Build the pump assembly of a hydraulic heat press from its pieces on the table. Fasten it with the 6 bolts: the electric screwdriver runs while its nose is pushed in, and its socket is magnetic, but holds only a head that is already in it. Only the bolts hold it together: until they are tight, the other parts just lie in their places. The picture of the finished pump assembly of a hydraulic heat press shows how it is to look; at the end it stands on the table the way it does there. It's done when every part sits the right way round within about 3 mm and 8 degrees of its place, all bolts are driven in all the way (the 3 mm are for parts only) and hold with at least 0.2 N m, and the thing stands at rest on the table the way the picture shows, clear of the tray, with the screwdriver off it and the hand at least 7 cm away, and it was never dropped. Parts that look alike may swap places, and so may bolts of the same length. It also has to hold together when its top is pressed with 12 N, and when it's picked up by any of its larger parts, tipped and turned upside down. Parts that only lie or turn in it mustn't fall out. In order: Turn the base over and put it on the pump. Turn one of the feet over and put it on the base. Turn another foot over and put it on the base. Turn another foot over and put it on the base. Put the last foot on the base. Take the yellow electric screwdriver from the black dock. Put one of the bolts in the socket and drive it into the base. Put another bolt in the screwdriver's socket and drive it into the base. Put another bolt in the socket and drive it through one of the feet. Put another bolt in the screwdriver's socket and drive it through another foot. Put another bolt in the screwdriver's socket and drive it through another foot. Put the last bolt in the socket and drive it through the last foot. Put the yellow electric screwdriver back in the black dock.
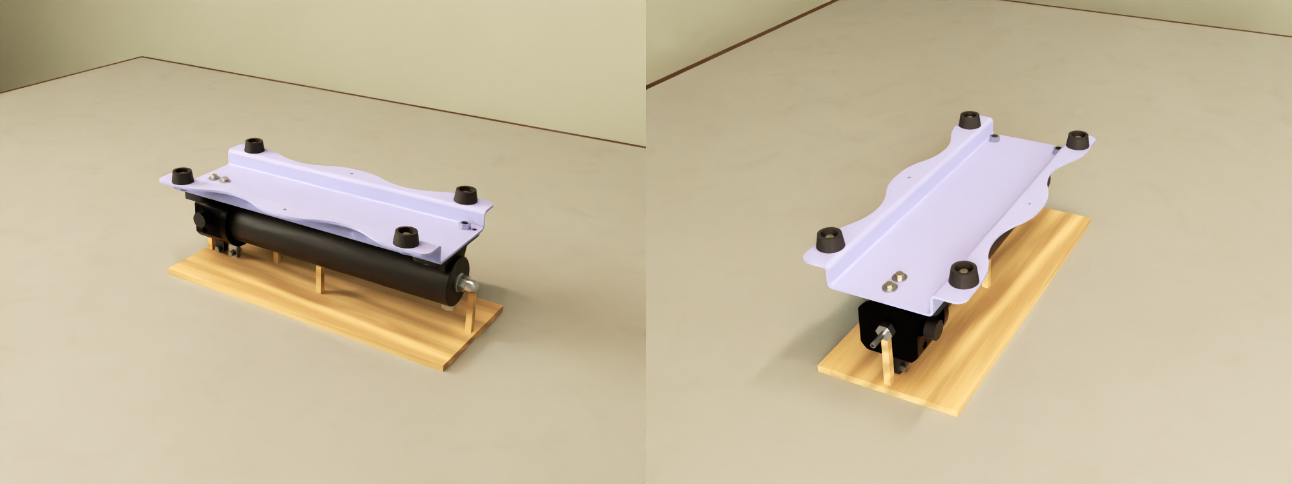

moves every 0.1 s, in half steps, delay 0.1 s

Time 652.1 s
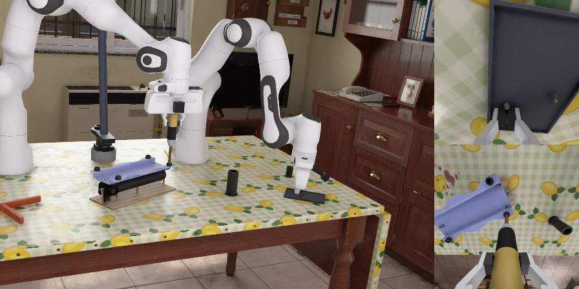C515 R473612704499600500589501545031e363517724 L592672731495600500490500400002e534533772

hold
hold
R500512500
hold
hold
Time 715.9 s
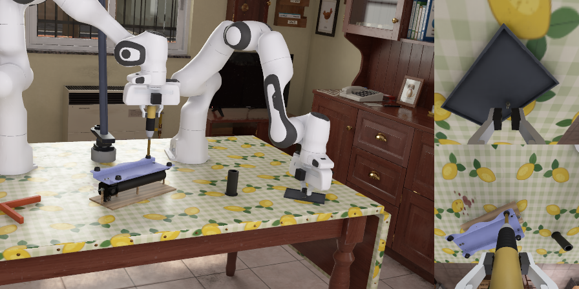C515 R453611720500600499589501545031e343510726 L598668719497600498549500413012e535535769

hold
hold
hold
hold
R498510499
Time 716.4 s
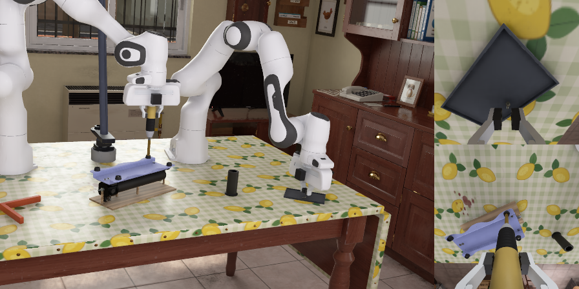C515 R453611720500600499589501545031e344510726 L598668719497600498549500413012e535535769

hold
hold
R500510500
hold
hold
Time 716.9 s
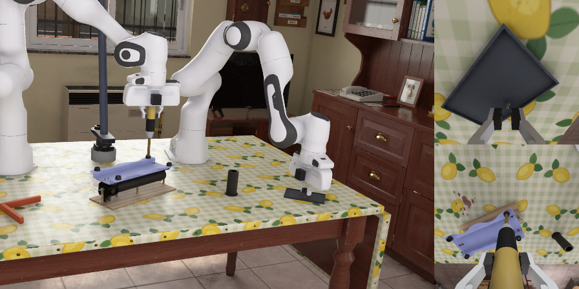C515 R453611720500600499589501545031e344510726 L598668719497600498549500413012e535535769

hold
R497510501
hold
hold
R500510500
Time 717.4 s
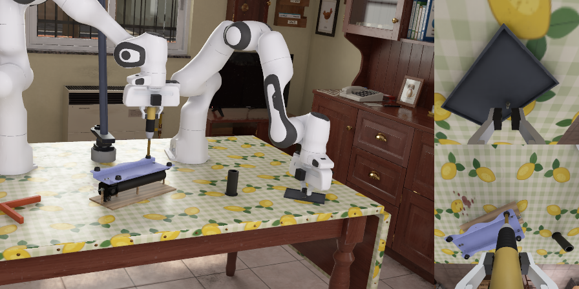C515 R452611720500600499589501545031e344510726 L598668719497600498549500413012e535535769

hold
hold
R498510499
L501502498
R500510500 L503508499502502501500
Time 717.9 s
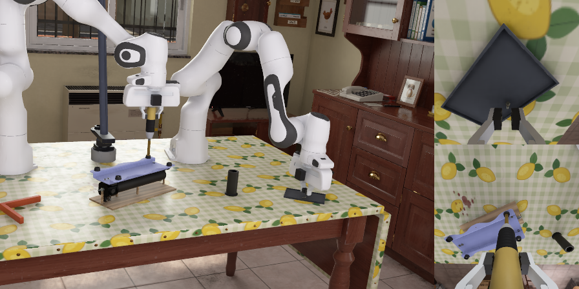C515 R453612720500600499589501545031e344510726 L598668719497600498549500413012e535535769

L503514499502504501500
L503514499500504500500
R498510499 L501510498
L500508500
L500508500
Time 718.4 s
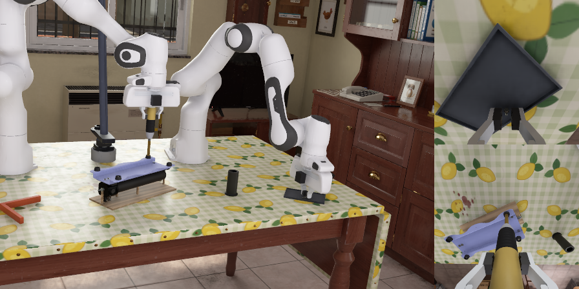C515 R453612720500600499589501545031e344510726 L598670718496600498547500412012e536537768

hold
R499510502 L500504500
L500502500500500500497
L500502500500500500508
R498510499
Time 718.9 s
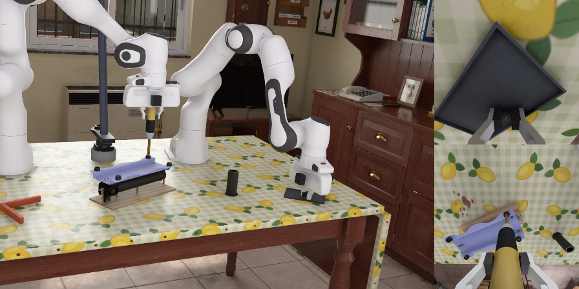C515 R453612720500600499589501545031e344510726 L598672718496600498547500412012e537538768

hold
hold
R500510500 L500500500500500500508
L500500500500500500508
hold
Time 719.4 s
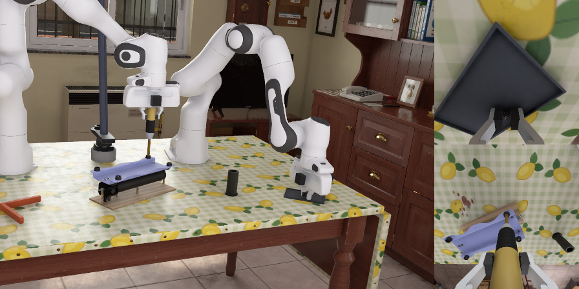C515 R453612720500600499589501545031e344510726 L598672718496600498547500412010e537538768

R498510499
hold
L500500500500500500497
hold
hold
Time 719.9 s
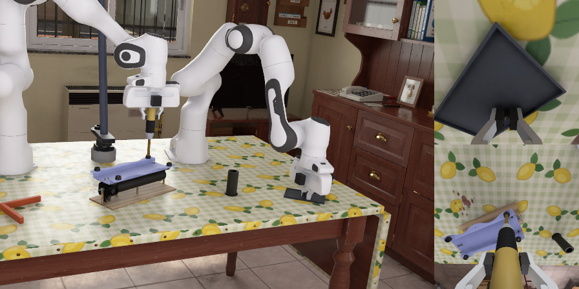C515 R453612720500600499589501546031e344510726 L598672718496600498547500412006e537538768

hold
hold
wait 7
L500498504
L500494513
L504494520
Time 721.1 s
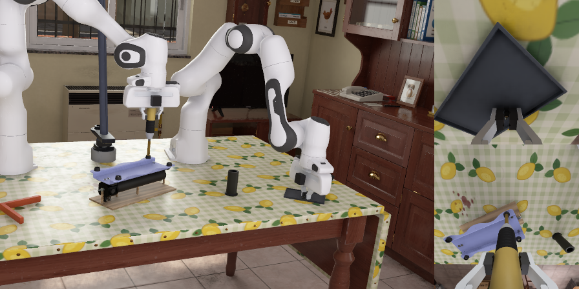C515 R453612720500600499589501545031e344510726 L598672719496600498547500412006e536538768

L505498521
L504504518
L502504510
L501504503500500500506
L500504500
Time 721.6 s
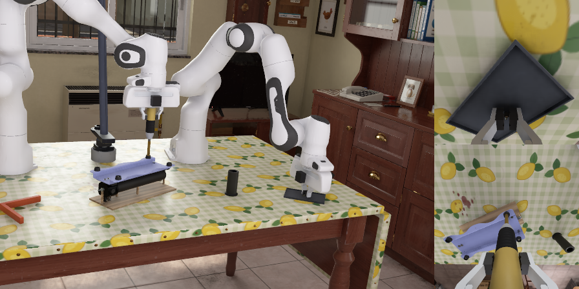C515 R453612720500600499589501545031e344510726 L599671723496600498547500412006e537536770

L500502500
hold
L500496500
L500484500
L496476498500500500497
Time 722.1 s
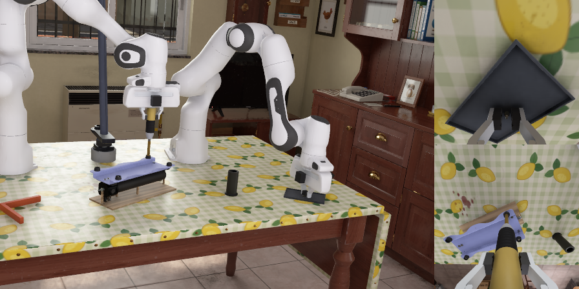C515 R453612720500600499589501545031e344510726 L599671723496600498547500412012e537537770

L484482492500500500508
L475494487
L482500491
hold
hold
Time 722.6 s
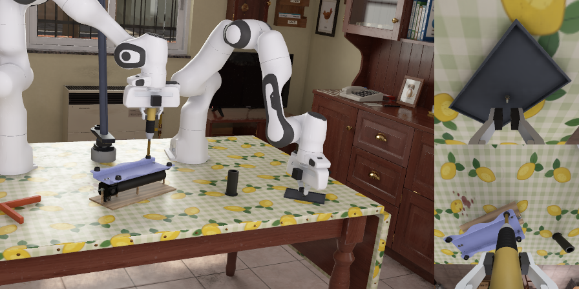C515 R453612720500600499589501545031e344510726 L596668721497600498547500412010e534534770

R499512502
hold
hold
R498510499
hold
hold
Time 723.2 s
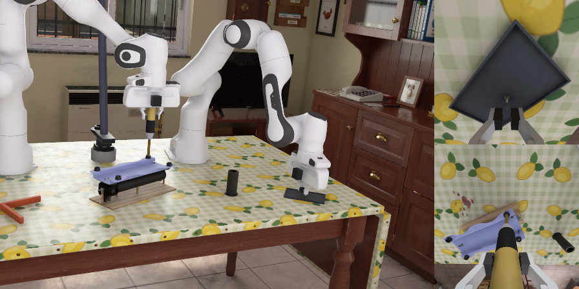C515 R453612720500600499589501545031e344510726 L596668721496600498547500412010e534534770

hold
hold
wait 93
L498504499
L496510498499502502500
L496514498499504502500
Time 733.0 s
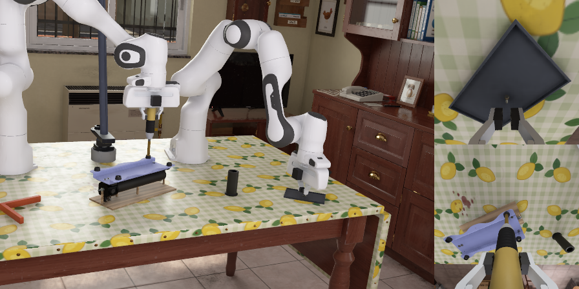C515 R453612720500600499589501545031e344510726 L596668721497600498547500412010e534534770

L500512500
L498510499
L500510500
L500508500
L500506500
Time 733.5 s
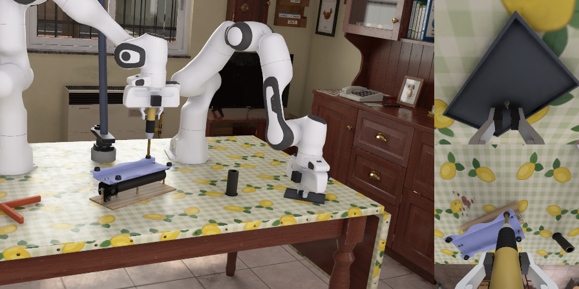C515 R453612720500600499589501545031e344510726 L595671721496600498546500411010e536536770

hold
hold
L500502500500500500497
hold
L500502500500500500497
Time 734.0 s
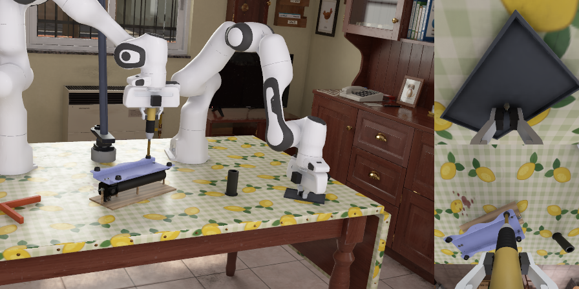C515 R453612720500600499589501545031e344510726 L595672721496600498546500411004e536536769

hold
L500502500500500500497
hold
hold
L500502500500500500504
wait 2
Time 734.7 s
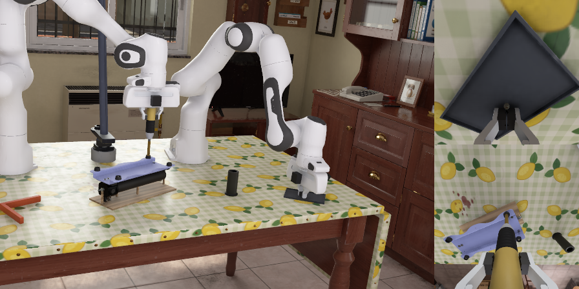C515 R453612720500600499589501545031e344510726 L595672721496600498546500411002e536536769

hold
hold
hold
hold
hold
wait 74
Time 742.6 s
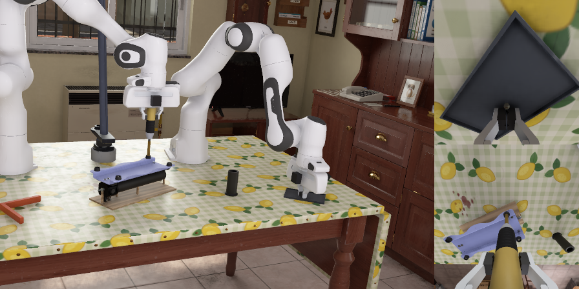C515 R453612720500600499589501545031e344510726 L595672721496600498546500411002e536536769

hold
hold
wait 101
L500498500
R500500500 L497486501502498501500
R500490500 L496468500501494503500
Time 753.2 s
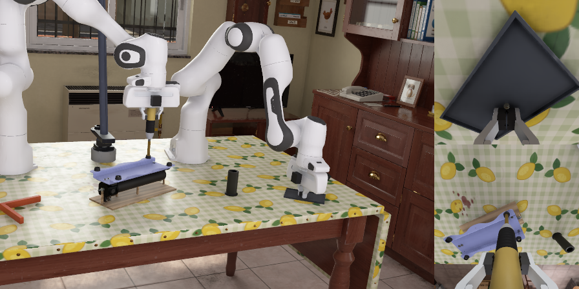C515 R453612720500600499589501545031e344510726 L595672721496600498546500411002e536536769

R500482500 L490456497498480508500
R500476500 L480454499496464516500
R507464499 L470452496496454521500
R517460497 L463452497496452522500
R536450496 L457456496498450526500
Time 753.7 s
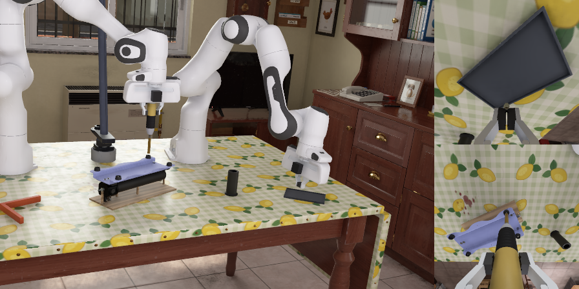C515 R453607720500600499589500545031e342509726 L591662721487599494565504425002e531529774

R556440495 L452462494500450527500
R574442490502500501500 L445466493504452527500
R583448486 L443468494504452527500
R588458486 L444470496506452528500
R591462487 L443474498507454530500
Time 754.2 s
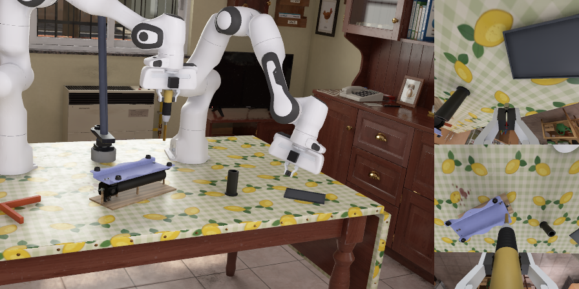C515 R469593718499600500589501545031e352512726 L578651719470594485590522462002e524523779

R594472487 L441478497509454531500
R594480482 L442480496512456530500
R587498483501500498500 L442482496513458531500
R573516487e569550501 L442482496514458534500
R546530494 L440484495516458535500
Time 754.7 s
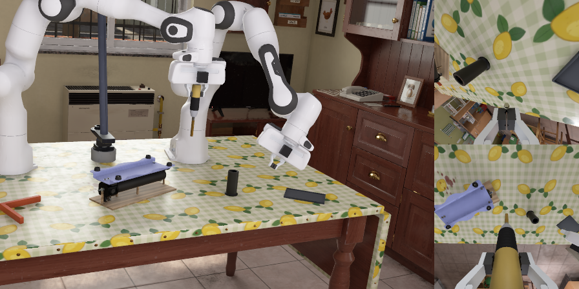C515 R493587714499600500589501545031e373523724 L562645718454586477587548504002e519518782

R518530500 L440486495517460533500
R503518499 L440488495519462534500
L442488496521462535500
L441488497522464536500
L439490496522464536500
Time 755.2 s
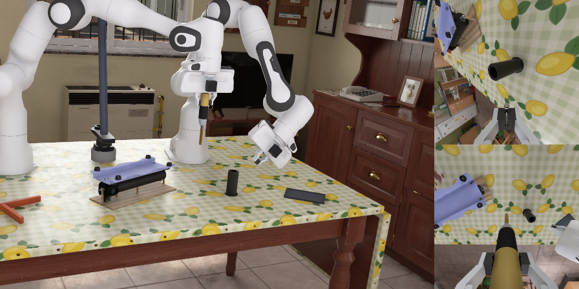C515 R498594713499600500589501545031e379527725 L546642717439573470559567544002e515516784

L439492496524466537500
L440492495524468537500
L440492495525470539500
L440492495527472540500
L442492496528474538500
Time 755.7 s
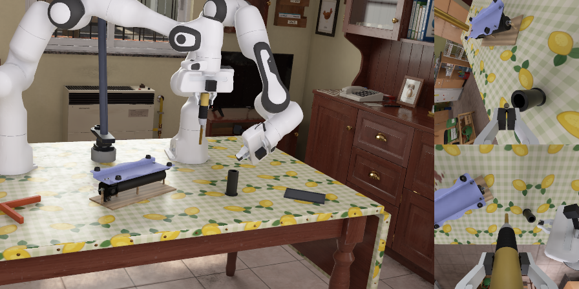C515 R498593713499600500589500545031e379527725 L530639715427558464517567573002e513515784

L442492496528476538500
L441492497530478539500
L439494496531478540500
L439494496531480540500
L439494496531482540500
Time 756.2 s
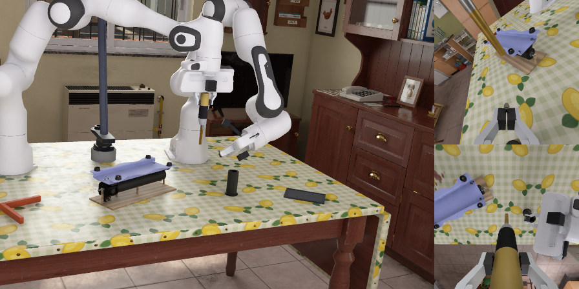C515 R498593713499600500589500545031e379527725 L514637714418540460478542588002e512516783

L441494497531484540500
L445496497530488538500
L456498498523492530500
L470498498516494521500
L485498499
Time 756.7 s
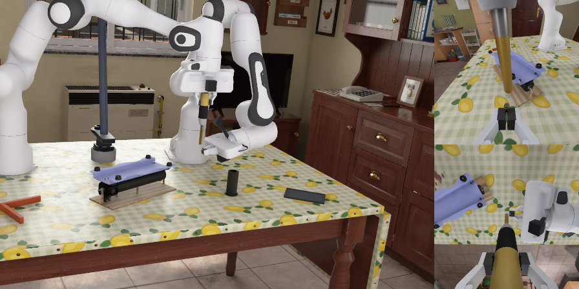C515 R498593713499600500589500545031e379527725 L500636713413523457457505590002e513517780

L496500500503500504500
L500500500
L500500500500500500500
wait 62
R502502501
R502506501
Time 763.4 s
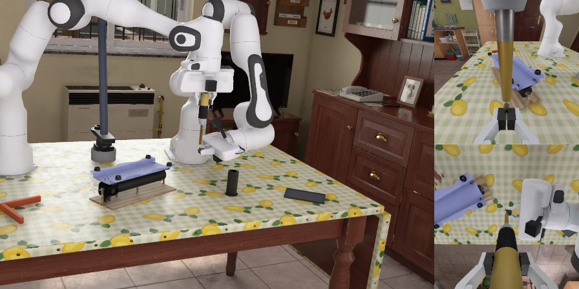C515 R498593713500600500589500545031e379527725 L498636713412520457456500590002e513517779

R500510500
R500510500
R500506500
hold
hold
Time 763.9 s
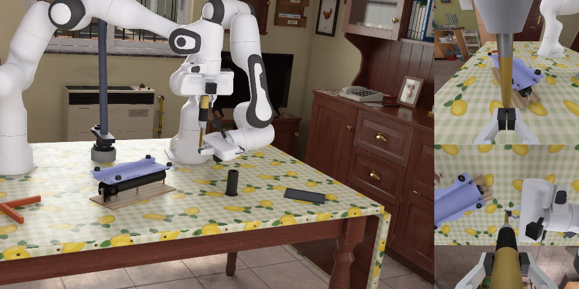C515 R499596713499600500589501545031e379528725 L498636713412520457456500590002e513517779

R500498500
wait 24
R500500500
R500502500
R500506500
R500510500
R500512500
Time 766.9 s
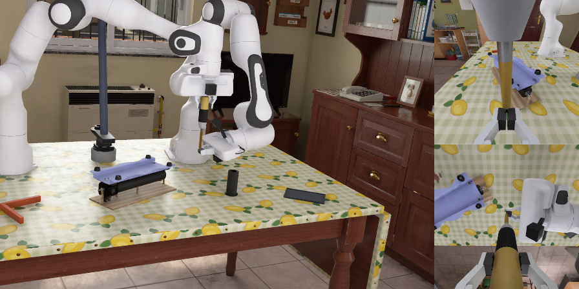C515 R499597713499600500589500545031e379528725 L498636713412520457456500590002e513517779

R500514500
R500514500
hold
R500510500
hold
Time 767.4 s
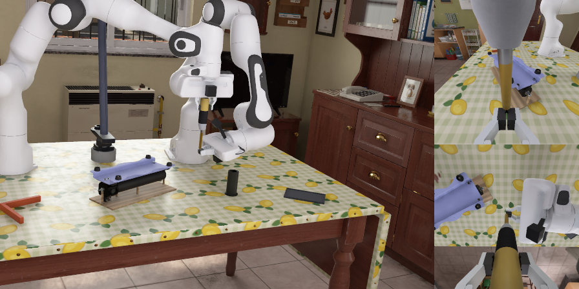C515 R499598713499600500589501545031e380528725 L498636713412521457456499590002e514518779

R499506502
R497506501
R497502501
R498498499
R500502500
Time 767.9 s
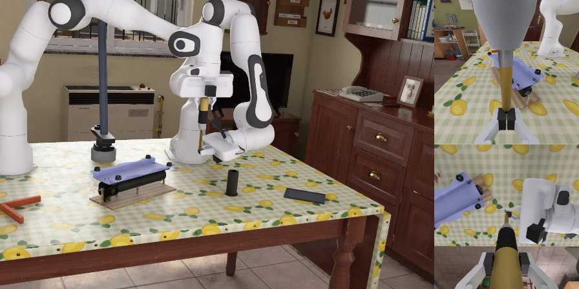C515 R498598713500600500589500545031e379528725 L498636713412520457456500590002e514518779

R500508500
R500504500
R500498500
R500496500
hold
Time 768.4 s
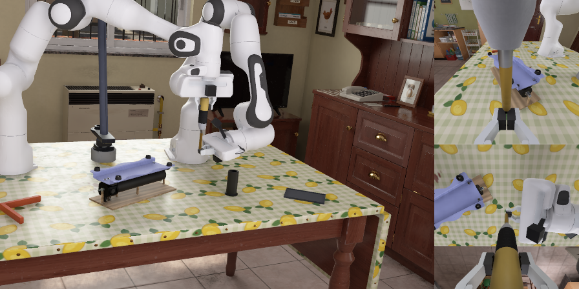C515 R498597713500600500589500545031e380528725 L498636713412520457456500590002e513517779

R500498500
hold
hold
hold
hold
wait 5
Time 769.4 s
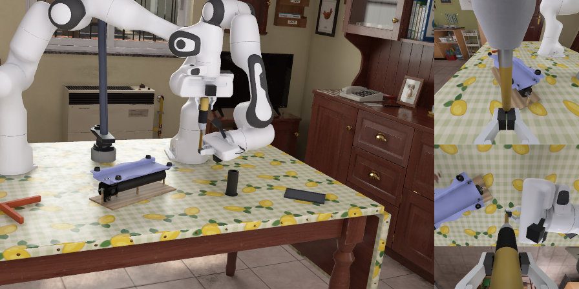C515 R499597713500600500589500545031e380528725 L498636713412520457456500590002e513517779

hold
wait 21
L500500500500500500514
L500500500500500500508
hold
hold
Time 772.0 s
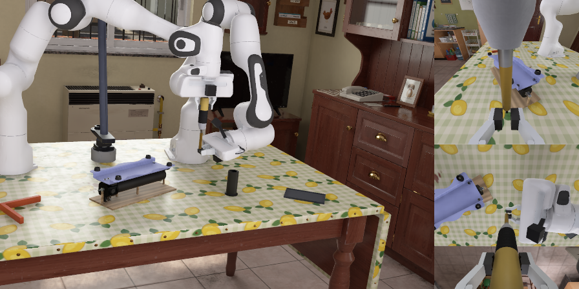C515 R498597713499600500589500545031e380528725 L498636713412520457456500590010e513517779

hold
hold
R500492500 L505498503
R500480500 L519494507
R491466496 L528492512496500498504
R471462486 L528490512489502495500
